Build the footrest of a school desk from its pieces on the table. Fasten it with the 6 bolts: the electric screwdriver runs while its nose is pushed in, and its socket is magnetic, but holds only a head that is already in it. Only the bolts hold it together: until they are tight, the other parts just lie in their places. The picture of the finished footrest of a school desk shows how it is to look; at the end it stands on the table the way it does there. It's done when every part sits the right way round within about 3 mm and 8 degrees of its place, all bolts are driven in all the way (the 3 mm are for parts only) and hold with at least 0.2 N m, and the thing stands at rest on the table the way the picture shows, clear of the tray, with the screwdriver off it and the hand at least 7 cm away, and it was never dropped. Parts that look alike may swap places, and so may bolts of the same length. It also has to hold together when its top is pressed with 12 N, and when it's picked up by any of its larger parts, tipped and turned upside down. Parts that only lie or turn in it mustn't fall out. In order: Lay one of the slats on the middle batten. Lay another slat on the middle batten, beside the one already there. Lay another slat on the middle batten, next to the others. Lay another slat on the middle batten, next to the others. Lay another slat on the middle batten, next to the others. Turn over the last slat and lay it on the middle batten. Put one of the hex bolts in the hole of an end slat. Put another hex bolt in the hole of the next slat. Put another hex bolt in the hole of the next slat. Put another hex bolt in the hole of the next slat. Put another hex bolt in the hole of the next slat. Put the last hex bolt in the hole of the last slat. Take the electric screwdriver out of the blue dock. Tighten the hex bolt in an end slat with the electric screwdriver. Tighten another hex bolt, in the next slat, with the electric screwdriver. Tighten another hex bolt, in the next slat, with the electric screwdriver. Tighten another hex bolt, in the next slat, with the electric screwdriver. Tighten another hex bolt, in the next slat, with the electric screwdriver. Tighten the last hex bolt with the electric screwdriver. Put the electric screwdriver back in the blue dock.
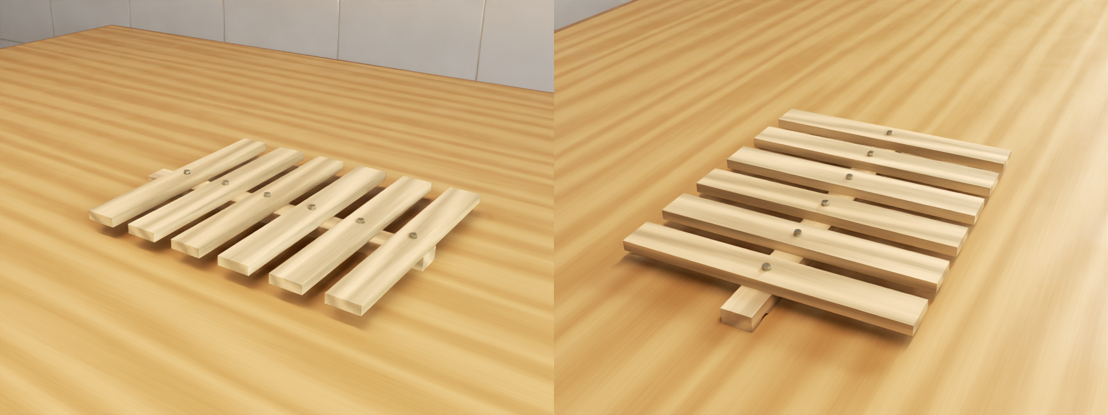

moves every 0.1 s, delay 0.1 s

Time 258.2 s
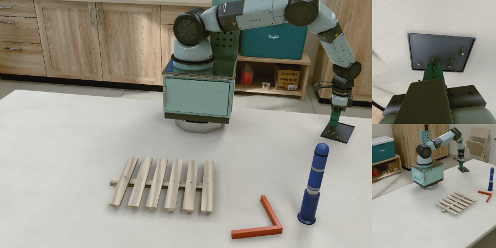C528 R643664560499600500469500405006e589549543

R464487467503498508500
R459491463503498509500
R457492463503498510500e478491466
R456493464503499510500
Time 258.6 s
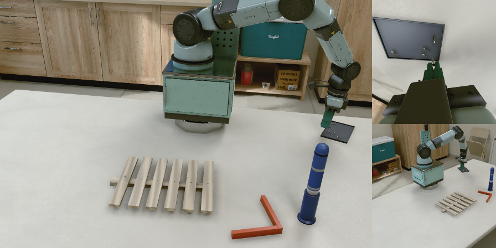C528 R626659545486599504471500404006e580542528

R455493463503499510500
R453495463502498510500
R453496465502498510500
R453496467502498510500
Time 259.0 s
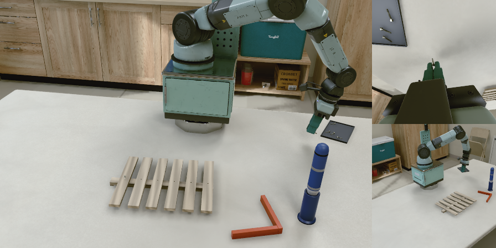C528 R609657532475597507473500404006e572540520

R454496469503498510500
R452494469503498510500
R451493468502498510500e476496480
R452493469502498510500
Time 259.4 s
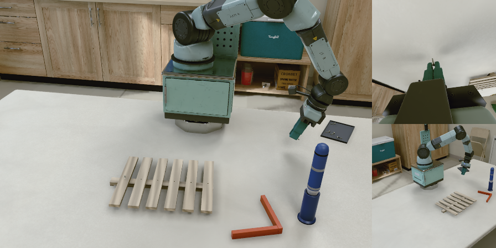C528 R587655517460591510476500403006e561537509

R452495469502498510500
R450496469502499510500
R448497470502499510500
R448497472502498510500
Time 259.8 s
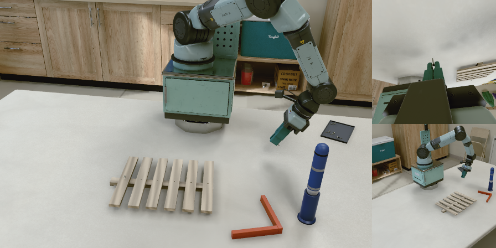C528 R567653505448585512478500402006e552536503

R448496473502498511500
R448495475502498510500
R445496475502498510500
R446496476502498510500
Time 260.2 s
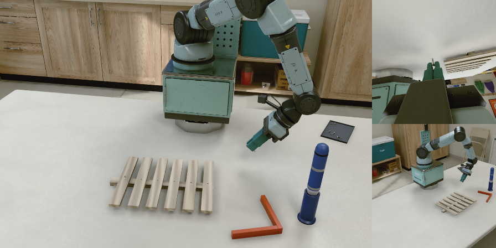C528 R548651496438577512480500402006e546536500

R447497477501498511500
R446499478501498511500e484507489
R448500480502498510500
R446500480502498510500
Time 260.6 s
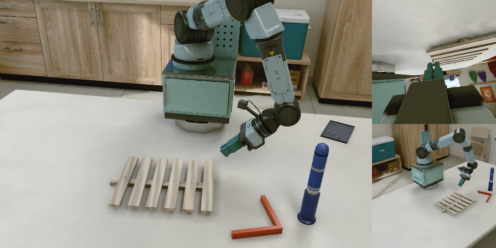C528 R523651486426566513483500401006e538538495

R444500480501498510500
R444501482501498510500
R446501484501498510500
R444501485501498510500
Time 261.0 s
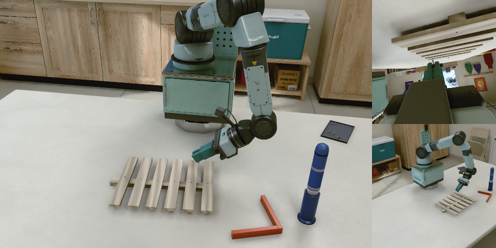C528 R501651478417554512486500401006e532542491

R444501485501497510500
R446502486501497510500
R448503486501498510500e484519490
R451505487501498509500
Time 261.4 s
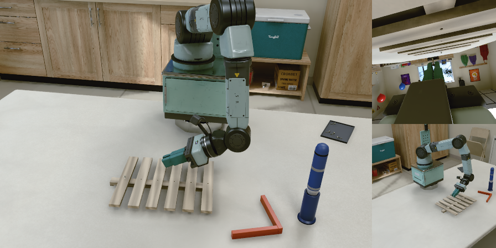C528 R481651473411544510489500401006e528546488

R458507489501498507500
R471510492500499505500
R482511495500499503500
R493509498
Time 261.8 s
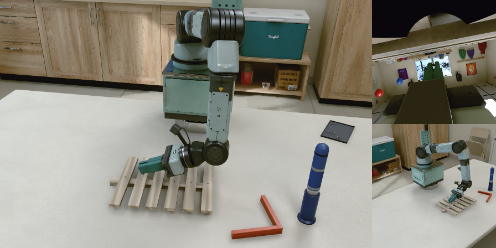C528 R465655469407535509490500400006e522556484

R498506500
hold
hold
hold
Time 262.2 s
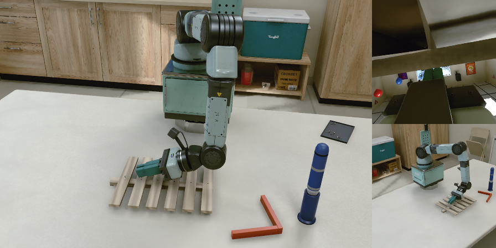C528 R464657469407535509491500400006e522558484

R500500500
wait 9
R500501500
R500503500
R499503500
R499503500
R499502500
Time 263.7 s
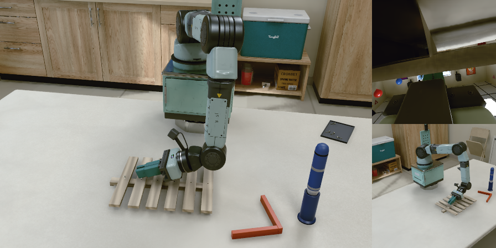C528 R464658469407535509491500400006e522559484

R500503500
hold
hold
hold
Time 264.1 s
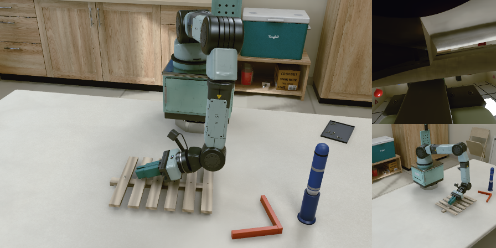C528 R464658469407534509491500400006e522559484

hold
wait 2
R500500500500500501521
hold
hold
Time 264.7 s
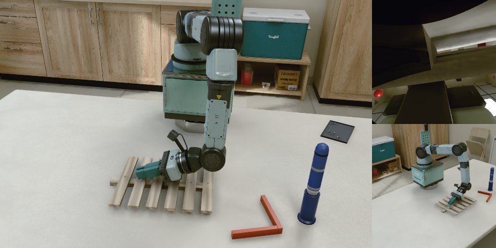C528 R464659469406534509491500400006e522559484

hold
hold
hold
hold
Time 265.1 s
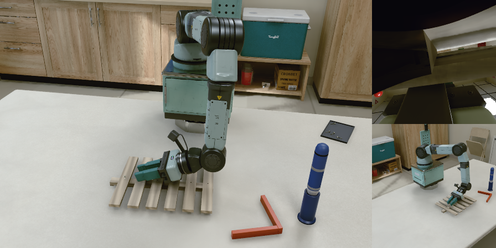C528 R464659469406534509491500400027e522560484

hold
hold
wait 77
R500499500
R500495500
